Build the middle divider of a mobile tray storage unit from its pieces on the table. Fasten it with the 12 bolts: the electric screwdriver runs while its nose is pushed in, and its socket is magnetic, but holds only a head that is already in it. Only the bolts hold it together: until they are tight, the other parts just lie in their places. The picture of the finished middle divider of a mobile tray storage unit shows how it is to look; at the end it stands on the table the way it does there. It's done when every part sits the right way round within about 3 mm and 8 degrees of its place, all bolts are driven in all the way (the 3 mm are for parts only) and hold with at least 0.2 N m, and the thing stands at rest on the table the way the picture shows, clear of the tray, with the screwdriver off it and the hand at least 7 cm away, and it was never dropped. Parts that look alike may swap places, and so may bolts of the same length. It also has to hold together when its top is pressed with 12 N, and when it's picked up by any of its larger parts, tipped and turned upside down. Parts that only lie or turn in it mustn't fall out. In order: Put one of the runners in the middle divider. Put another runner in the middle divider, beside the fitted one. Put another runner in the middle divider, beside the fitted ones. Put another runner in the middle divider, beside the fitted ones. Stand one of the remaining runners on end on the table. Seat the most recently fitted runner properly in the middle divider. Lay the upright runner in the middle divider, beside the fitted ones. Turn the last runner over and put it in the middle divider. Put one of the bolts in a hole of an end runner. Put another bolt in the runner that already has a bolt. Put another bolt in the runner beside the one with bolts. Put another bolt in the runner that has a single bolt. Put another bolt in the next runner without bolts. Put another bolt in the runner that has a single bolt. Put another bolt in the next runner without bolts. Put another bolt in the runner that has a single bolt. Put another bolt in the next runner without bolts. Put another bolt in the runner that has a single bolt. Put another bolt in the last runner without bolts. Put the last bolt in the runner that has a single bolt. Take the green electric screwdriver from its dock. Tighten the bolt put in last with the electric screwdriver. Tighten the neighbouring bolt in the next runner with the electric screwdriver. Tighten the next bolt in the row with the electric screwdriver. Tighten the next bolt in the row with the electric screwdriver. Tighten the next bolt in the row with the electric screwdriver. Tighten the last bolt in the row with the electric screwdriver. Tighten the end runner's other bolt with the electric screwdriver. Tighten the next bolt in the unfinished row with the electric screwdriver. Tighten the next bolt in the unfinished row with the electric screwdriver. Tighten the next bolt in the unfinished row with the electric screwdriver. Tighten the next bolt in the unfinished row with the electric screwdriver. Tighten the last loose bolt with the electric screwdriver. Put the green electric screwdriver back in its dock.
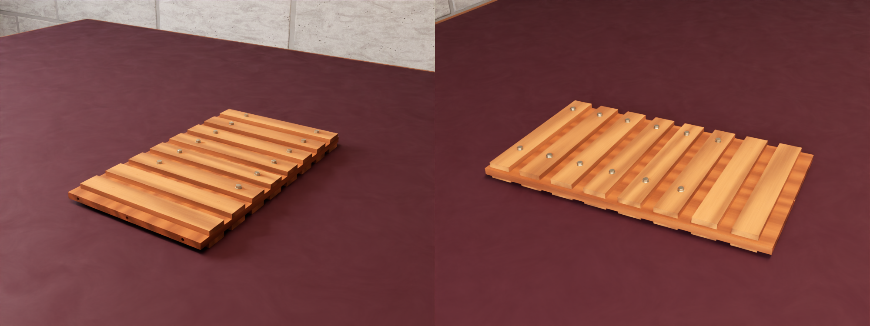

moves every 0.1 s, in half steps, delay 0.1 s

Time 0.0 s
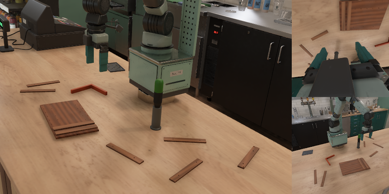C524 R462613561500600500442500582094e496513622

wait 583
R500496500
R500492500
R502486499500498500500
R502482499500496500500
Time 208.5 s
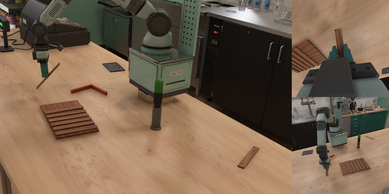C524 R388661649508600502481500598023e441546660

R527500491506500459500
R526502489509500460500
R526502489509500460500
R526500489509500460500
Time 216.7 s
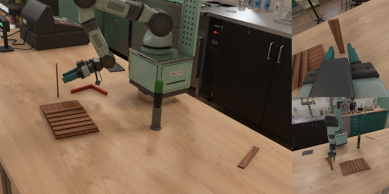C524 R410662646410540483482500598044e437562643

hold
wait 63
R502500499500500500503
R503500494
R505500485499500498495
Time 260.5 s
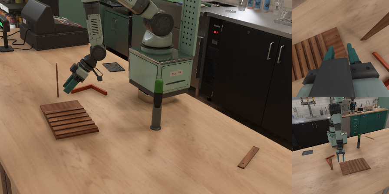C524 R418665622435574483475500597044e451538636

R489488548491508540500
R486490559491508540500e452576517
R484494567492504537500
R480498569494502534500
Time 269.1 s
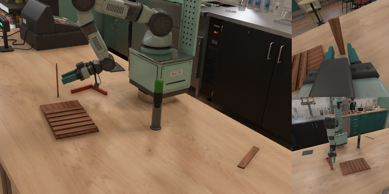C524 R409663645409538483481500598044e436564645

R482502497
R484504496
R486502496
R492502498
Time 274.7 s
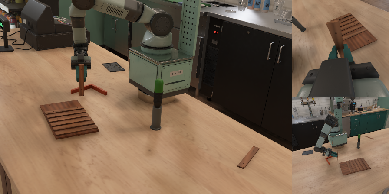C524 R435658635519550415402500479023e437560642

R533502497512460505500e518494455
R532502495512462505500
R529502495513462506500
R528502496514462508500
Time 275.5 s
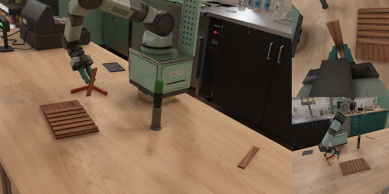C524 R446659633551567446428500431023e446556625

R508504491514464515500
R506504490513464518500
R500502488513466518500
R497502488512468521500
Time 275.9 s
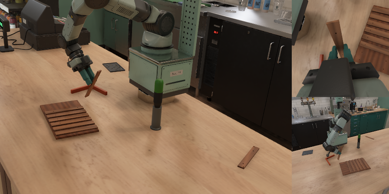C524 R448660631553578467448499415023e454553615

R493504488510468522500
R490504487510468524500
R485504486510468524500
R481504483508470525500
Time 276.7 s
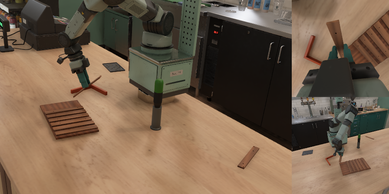C524 R441661625530595497490500401023e472547601

R469510479501472530500
R465512476499472531500
R462514478498474532500
R461516476496474533500
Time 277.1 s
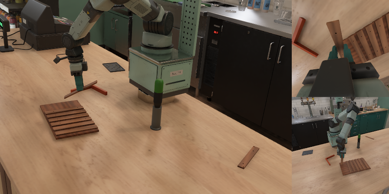C524 R434663621509600501510500400023e478544598

R460518475493474532500
R459518473491474533500e488490516
R458518471490476531500
R462522471490478531500
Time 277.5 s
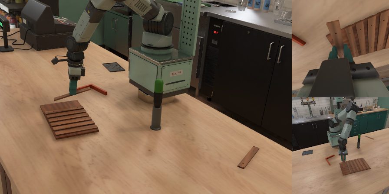C524 R426667615487599496528499404023e478542600

R463526473489478529500
R468528477490480527500
R473526481490484519500
R480524486495490515500
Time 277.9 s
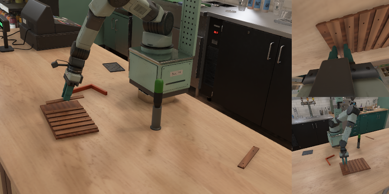C524 R419672610470594486542500409023e476548598

R489522493
R496518498498498504500
R498508501
hold
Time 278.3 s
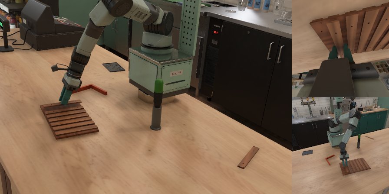C524 R417677609466592483545500410023e477556593

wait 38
R500502500
hold
R500506500
R500508500
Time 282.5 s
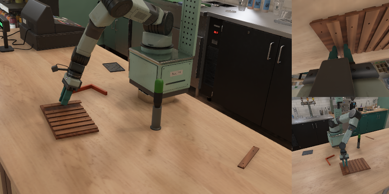C524 R417677609466592483544500410023e477556592

R500510500
R497510499
R497510499
R499510498
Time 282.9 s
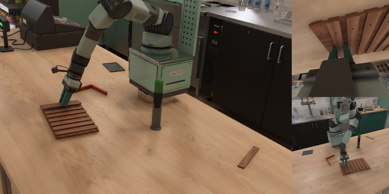C524 R416679609466592483544500410023e476558592

hold
R500504500
R500502500500498500500
hold
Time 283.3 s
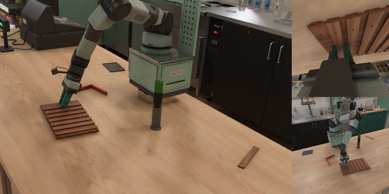C524 R416680609466592483544500410023e476560591

hold
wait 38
R498500501500500500514
R498500501500500500503
hold
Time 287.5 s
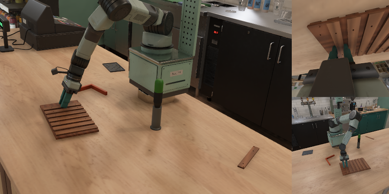C524 R416680609466592483545500411030e476560591

hold
hold
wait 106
R500498500
R500494500
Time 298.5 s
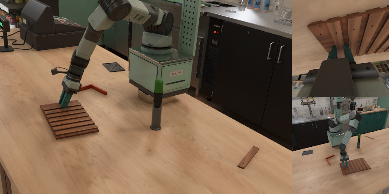C524 R416680609466592482545500411026e475560592

R500488500
R501478502
R501468502
R502458499502504499500
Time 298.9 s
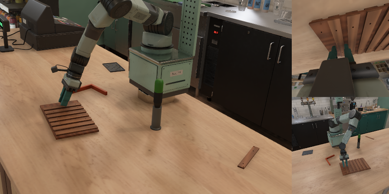C524 R416677609466592482545500411026e476557592

R508452498502510499500
R518448492500518500500
R527448491500526500500
R533448490501534497500
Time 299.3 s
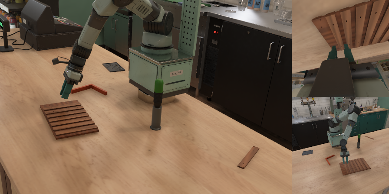C524 R419667608464592486536500407026e480546596

R538448490501538497500
R541446488499540498500
R544450488501540497500
R541450488502540499500
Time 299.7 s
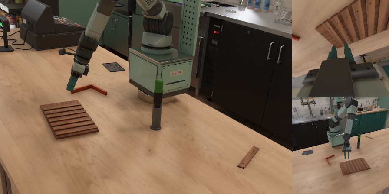C524 R427656606463593495510499401026e487532603

R540448489502540499500
R541448488499542498500
R542448489499540498505
R548446486501540497500
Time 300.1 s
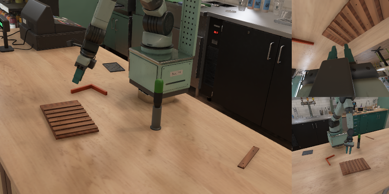C524 R435645603464593506481499402026e488519617

R553442483500538496503
R561436478499538494500
R569434476499536494500
R577430469497536495500
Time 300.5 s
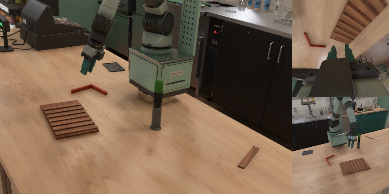C524 R447633600470594515455500410029e494511626

R582428466497536495503
R587438466496538493500
R589452467495538491503
R595468465493536492500
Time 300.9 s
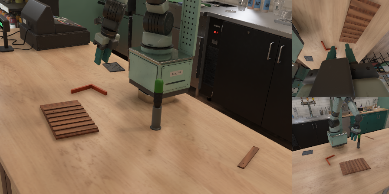C524 R464619593478596519433499425035e503506633

R600480461491536492500
R603492459491538492500
R605498458491538492503
R610502454488536491500
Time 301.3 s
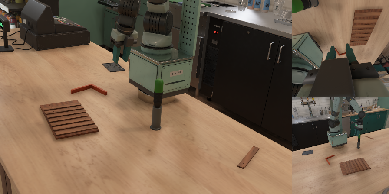C524 R485615586488598518416499445038e509504634

R610502454486534492500
R608502455484534493500
R607500454483532494504
R607498454483532494500
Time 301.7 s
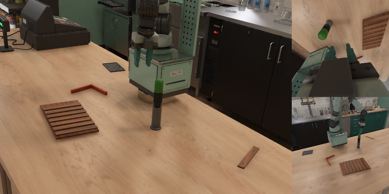C524 R507615577496599510405499468042e514504633

R603498454483530494500
R568500470486520496500
R525500488e493500500
R503500498e477500500
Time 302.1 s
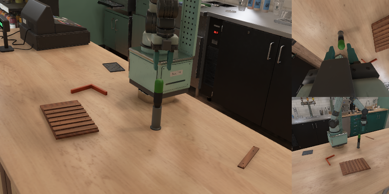C524 R524615569499600500401499484042e519504632

Re471502498
Re471502498
Re471504498
Re471504498
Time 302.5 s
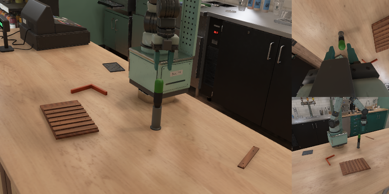C524 R524615569500600500401500484042e514505631

R508500498499502498500e475504496
R541500483492512498500
R579498465485522497500
R604498456478526499500
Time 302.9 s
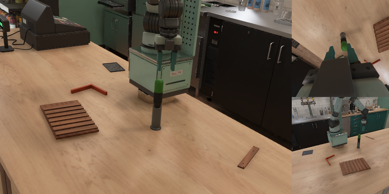C524 R530615567500600496401500490042e510506631

R604500456477528500500
R606500455477528500500
R605502453478528501500
R601510455476526502500
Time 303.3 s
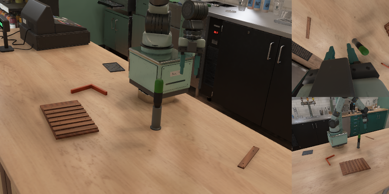C524 R551615557498598481400500509042e520507626

R592522460477524504500
R589538462477522504500e574532459
R585552462477522504500e576544451
R578564464478520506500
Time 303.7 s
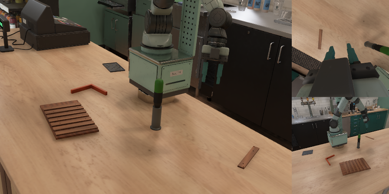C524 R570620549491594467403500526042e535512619

R576570463479520508500
R575574466479518508500
R571572468479518508500
R567574468479516508500
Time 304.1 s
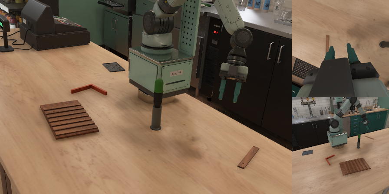C524 R586635542481588455408500539042e554524610

R564578467480516509500
R563580468480516509500
R564580470481516511500
R557578471483514510500
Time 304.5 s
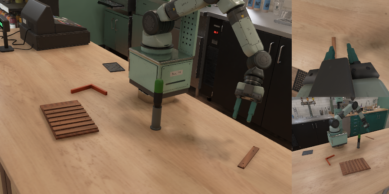C524 R600650536470579447413500549042e574543606

R551576473484512509500
R538568478488510507500
R527558487491508505500
R512542493
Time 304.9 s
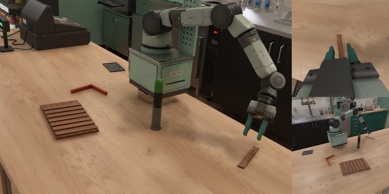C524 R610665531461572442417500556042e587566605

R503528498
R499514498
hold
hold
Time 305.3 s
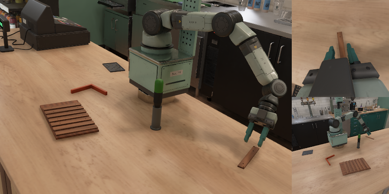C524 R611670530460571442418500557042e589574605

hold
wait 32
R499506498
R497514495
R495524491
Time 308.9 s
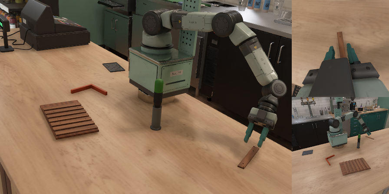C524 R611671530460571442418500557042e589574605

R494532490
R494536490
R495536491
R497532495
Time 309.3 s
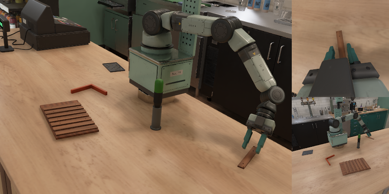C524 R610677528460571442418500557042e589580604

R498524497
R499514498
R499508498
R500504500
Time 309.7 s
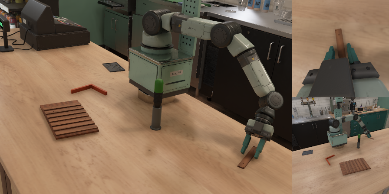C524 R609682527460571442418500557042e589585603

hold
hold
R500500500500500500469
hold
hold
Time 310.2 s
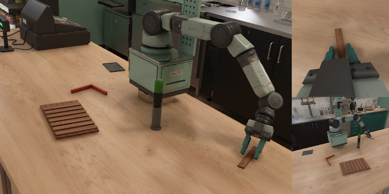C524 R609682527460571442418500557037e589585603

hold
hold
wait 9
R500496500
R500490500
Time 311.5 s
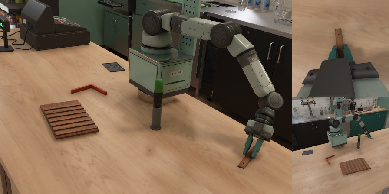C524 R609682527460571442418500557023e589585603

R498482501
R497472502e493468495
R485462502503498498500
R468454505510496494500
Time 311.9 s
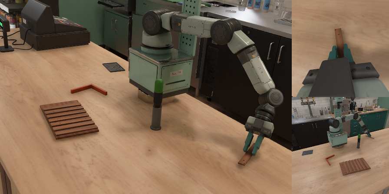C524 R609678528460571442418500557023e588582603

R448452507517494490500
R430452511522492487500
R413454514526492485500
R403460517529490483500
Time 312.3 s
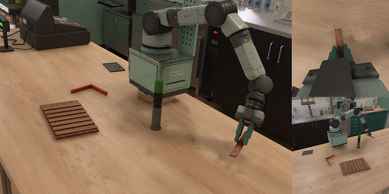C524 R597668529469580449415500552023e580563599

R402470518531488482500
R394476517534488483500
R394486517537488483500
R394494517537488483500
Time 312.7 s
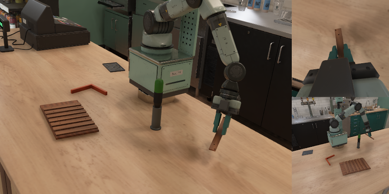C524 R577662533483593466411500545023e557545593

R390498518537488483500
R392498521537488483500
R392498521538488485500
R388500521538488485500e350534488
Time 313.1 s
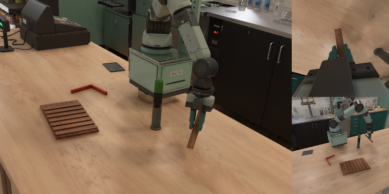C524 R555661537496599490407500537023e527542587

R387500520539488487500
R388502519539486487500
R388502519538486490500
R388500519538488490500
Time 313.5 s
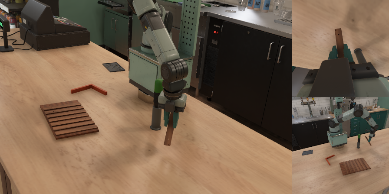C524 R532661541505598517404500528023e499550586

R391500519539488491500
R391502519537486492500
R390502522538486494500
R386500522538488494500
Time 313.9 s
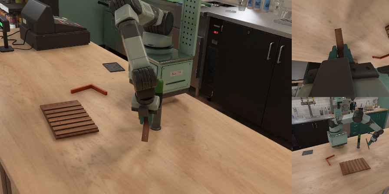C524 R508661545509590543402500519023e486561585

R392502521536488495500
R396508521535488496500
R420512517530490499500
R437518511523492500500
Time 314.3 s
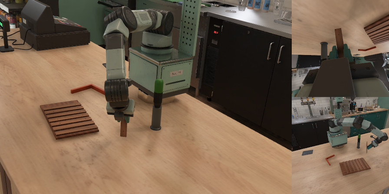C524 R487661549508576564401501511023e482575584

R464518505513494502500
R483518503
R496512500
R500506500500500500500
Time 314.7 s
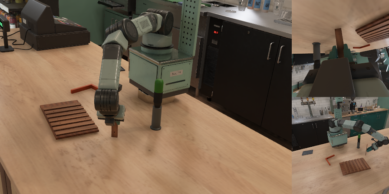C524 R480665551506571570400500508023e483586582

hold
hold
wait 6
R499502498
hold
